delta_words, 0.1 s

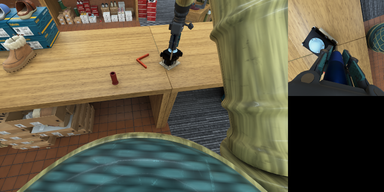R 197 441 742, -1 100 2, -46 2 -89, 31. Base. Camera 657, 0 81 59, 100 0 0

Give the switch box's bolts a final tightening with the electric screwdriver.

R left 1 down 4 tipaway 0 close 31 B500500500
